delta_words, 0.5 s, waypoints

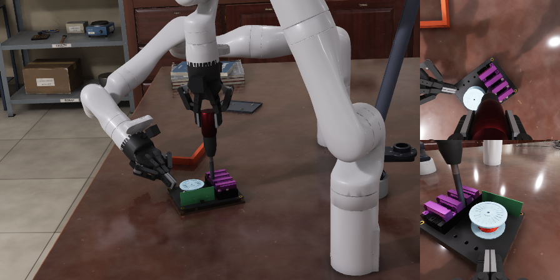R -153 727 1605, 62 52 -59, -68 -2 -73, 0. L -40 556 1570, 2 100 5, 94 0 -33, 37. Camera 1524, -2 36 93, 100 7 0

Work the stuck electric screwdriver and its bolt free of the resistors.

R right 2 down 14 away 6 tipaway 1 L up 2 tipnear 1 tipleft 1 close 9
